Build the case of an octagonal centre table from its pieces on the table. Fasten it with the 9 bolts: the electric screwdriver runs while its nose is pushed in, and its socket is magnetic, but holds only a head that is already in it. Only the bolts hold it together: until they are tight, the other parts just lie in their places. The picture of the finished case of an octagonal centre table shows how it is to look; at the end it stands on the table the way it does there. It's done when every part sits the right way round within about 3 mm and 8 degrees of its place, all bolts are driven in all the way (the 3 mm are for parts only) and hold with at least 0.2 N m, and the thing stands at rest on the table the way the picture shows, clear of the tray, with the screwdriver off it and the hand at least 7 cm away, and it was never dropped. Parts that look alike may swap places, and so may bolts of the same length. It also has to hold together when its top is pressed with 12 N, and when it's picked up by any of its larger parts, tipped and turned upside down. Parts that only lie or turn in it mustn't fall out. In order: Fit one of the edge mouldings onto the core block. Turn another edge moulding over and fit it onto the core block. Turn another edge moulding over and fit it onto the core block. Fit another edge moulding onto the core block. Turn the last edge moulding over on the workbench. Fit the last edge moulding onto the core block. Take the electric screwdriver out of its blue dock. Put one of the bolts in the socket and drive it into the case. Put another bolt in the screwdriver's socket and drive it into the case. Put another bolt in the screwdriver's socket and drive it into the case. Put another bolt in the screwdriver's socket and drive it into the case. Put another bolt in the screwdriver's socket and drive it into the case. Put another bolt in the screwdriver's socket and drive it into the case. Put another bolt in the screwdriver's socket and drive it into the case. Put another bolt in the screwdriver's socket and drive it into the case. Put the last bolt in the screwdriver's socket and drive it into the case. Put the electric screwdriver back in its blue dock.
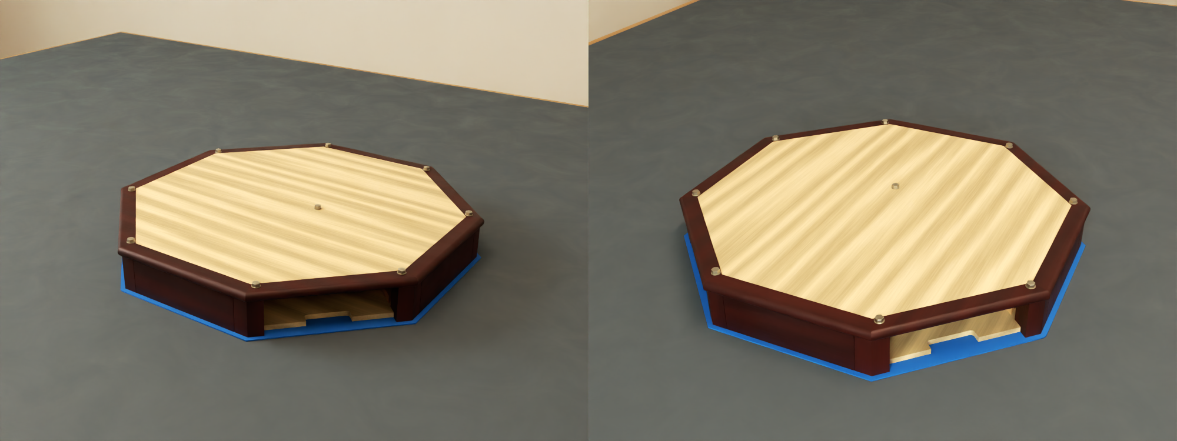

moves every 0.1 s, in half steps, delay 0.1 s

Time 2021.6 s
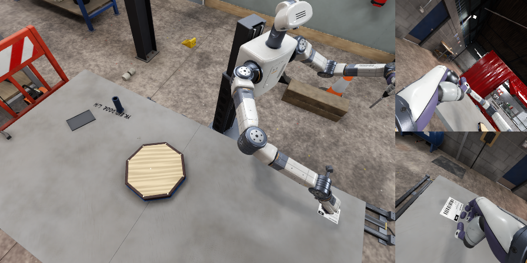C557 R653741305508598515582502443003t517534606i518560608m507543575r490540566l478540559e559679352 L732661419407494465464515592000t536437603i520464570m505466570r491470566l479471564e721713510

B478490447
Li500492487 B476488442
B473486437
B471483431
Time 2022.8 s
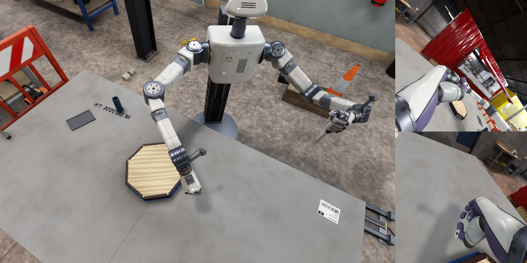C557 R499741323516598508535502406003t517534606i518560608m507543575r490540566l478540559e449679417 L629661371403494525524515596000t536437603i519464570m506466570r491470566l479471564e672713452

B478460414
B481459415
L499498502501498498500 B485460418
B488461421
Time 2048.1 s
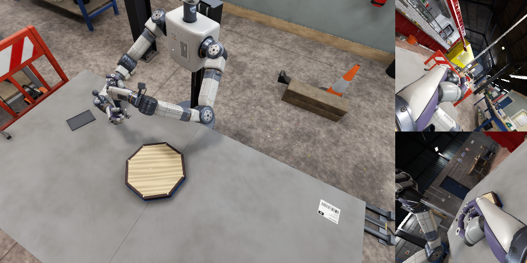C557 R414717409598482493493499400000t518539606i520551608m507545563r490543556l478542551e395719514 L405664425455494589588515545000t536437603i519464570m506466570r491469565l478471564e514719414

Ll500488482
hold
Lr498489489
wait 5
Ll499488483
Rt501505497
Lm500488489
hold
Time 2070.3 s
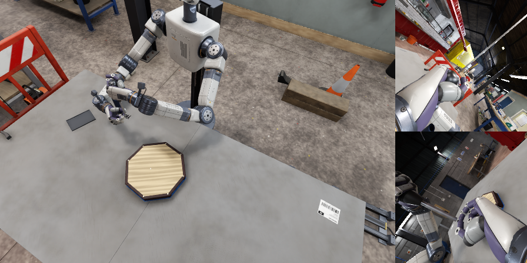C557 R414716408598481495495501400000t519539606i520551608m507545563r490543556l478542551e397720512 L405664424455494589588515545000t536437603i520464570m505466570r491470565l479471564e514719414

R502500497502476494500 L501436498
R503500499502478494500 L502428497500500500500i500492487
R503498502499486497500 L502436497500500500500
L502452497
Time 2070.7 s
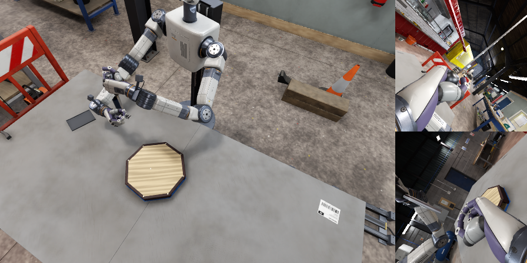C557 R414716407597476508509502400000t519539606i520551608m507545563r490543556l478542551e402710500 L405652424456493589588514545000t536437603i520464570m506466570r491469565l479471564e512713411

R501498503500498500500 L500474500500500500500
hold
R500500500 L500498500
hold
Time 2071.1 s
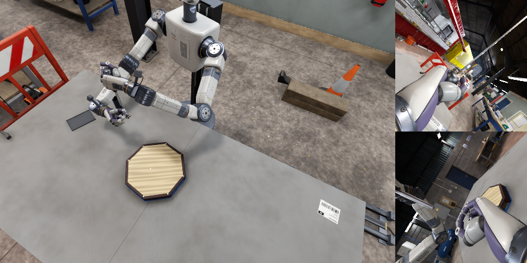C557 R414715408597476510511502401000t519539606i520551608m507545563r490543556l478542551e404707497 L405647424456493589588514545000t536437603i519464570m506466570r491469565l479471564e510710410

Ll499489483
Li501492486
hold
hold
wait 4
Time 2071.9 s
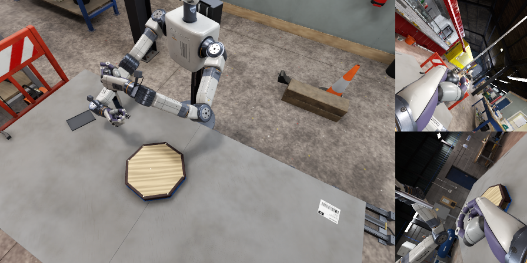C557 R414716408597476510511502401000t519539606i520551608m507545563r490543556l478542551e404707497 L405647423456492589588514545000t536437603i520464570m506466570r491469565l479471564e510710410

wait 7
Ll500488483
hold
hold
hold
Li502492487
hold
hold
hold
hold
Ri500495497
Li501492486
hold
Rt500505498 Ll499489483
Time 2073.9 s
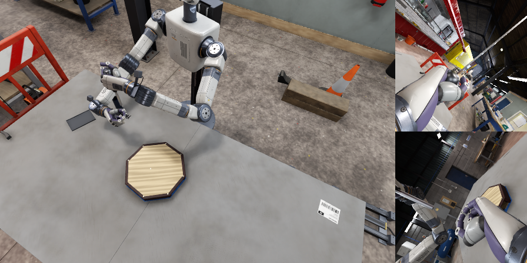C557 R414716408597476510511502401000t519539606i520551608m507545563r490543556l478542551e404707497 L405647423456492589588514545000t536437603i520464570m506466570r491469565l479471564e510710410

hold
hold
hold
Lm499489488r498489489
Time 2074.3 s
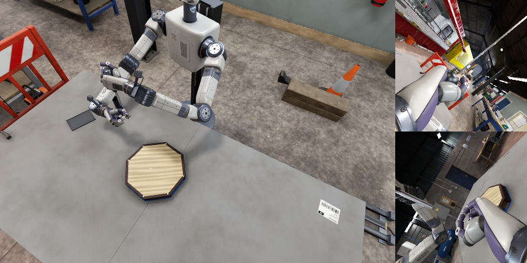C557 R414716408597476510511502401000t518539607i519551608m507545563r490543556l478542551e404707497 L405647423456492589588514545000t536437603i520464570m506466570r491469565l478471564e510710410

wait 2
Li501492487
hold
Lr499489489
hold
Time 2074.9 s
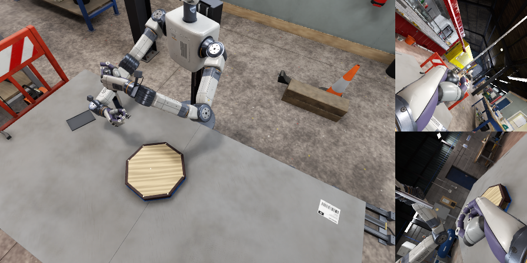C557 R414716408597476510511502401000t518539607i519551608m507545563r490543556l478542551e404707497 L405647423456492589588514545000t536437603i520464570m505466570r491469565l478471564e510710410

hold
Lm500488489
hold
hold
Li500492486
Ll500488483
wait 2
Lr499489489
Rt500505497
Lm500489488
hold
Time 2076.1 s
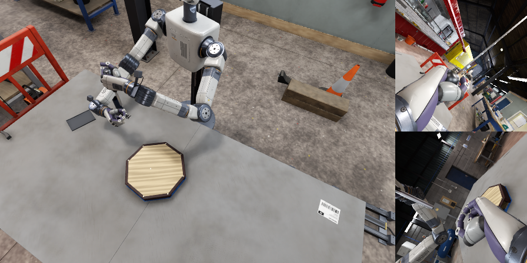C557 R414716408597476510511502401000t518539607i519551608m507545563r490543556l478542551e404707497 L405647423456492589588514545000t536437603i519464570m505466570r491469565l479471564e510710410

Li501492487
hold
hold
hold
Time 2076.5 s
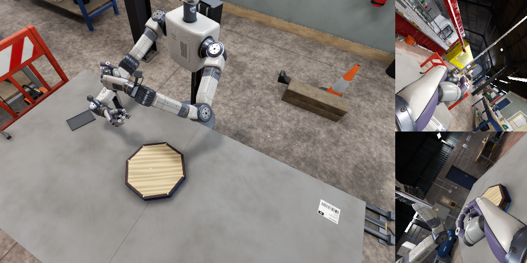C557 R414716408597476510511502401000t518539607i520551608m507545563r490543556l478542551e404707497 L405647423456492589588514545000t536437603i520464570m505466570r491469565l479471564e510710410

hold
hold
Ll499489483
hold
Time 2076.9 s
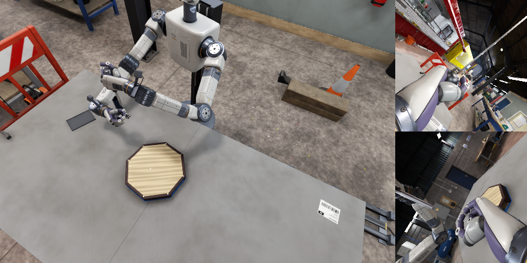C557 R414716408597476510511502401000t518539607i520551608m507545563r490543556l478542551e404707497 L405647423456492589588514545000t536437603i520464570m505466570r491469565l479471564e510710410

hold
hold
hold
hold
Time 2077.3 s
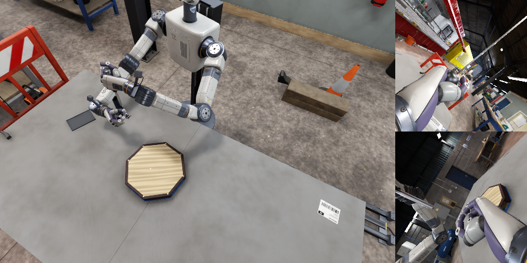C557 R414716408597476510511502401000t518539606i520551608m507545563r490543556l478542551e404707497 L405647423456492589588514545000t536437603i520464570m505466570r491469565l478471564e510710410

hold
Lm500488489
Li502492486
hold
hold
hold
hold
hold
hold
Li501492486l500488483
hold
hold
hold
hold
hold
hold
hold
hold
Li500492487
hold
hold
hold
Ll499489483
hold
hold
Li501492486
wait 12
Ll500488483
Lm500489488
hold
hold
hold
L499502502
L498518499498492499500e517508499
L495538497498482499500i502492487
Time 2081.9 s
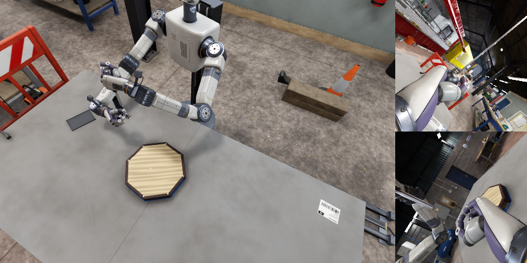C557 R414716408597476510511502401000t518539606i520551608m507545563r490543556l478542551e404707497 L405648423455492589588514545000t536437603i520464570m506466570r491469565l479471564e510710410

L493558496498474499500
L493566496500470500500
L492560497500472500500
L494544498500480500500l499488483e534514503
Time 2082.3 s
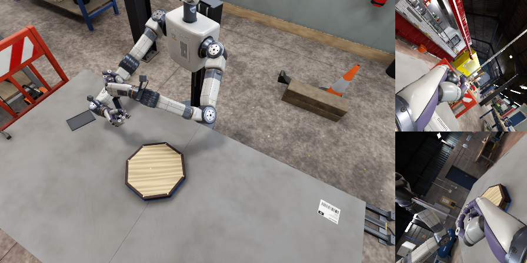C557 R414716408597476510511502401000t518539606i520551608m507545563r490543556l478542551e404707497 L403659422440492580579514560000t536437603i520464570m506466570r491469565l479471564e517715411

L494522501498488499500
L499508502i501492486
hold
hold
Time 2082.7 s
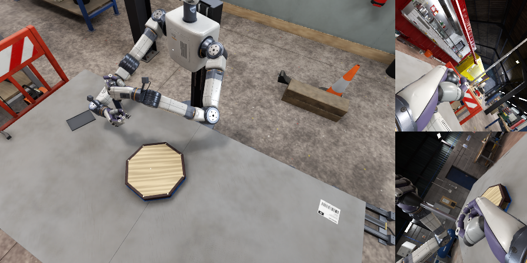C557 R414716408597476510511502401000t518539606i520551608m507545563r490543556l478542551e404707497 L402664422435492575574514566000t536437603i520464570m506466570r491469565l479471564e522717412

Lm499488489
Lr499489488
L500500500
hold
hold
Li500492487
Lm500488489
hold
hold
hold
hold
hold
Lr499489489
Li501492486
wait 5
Rt500505497
hold
hold
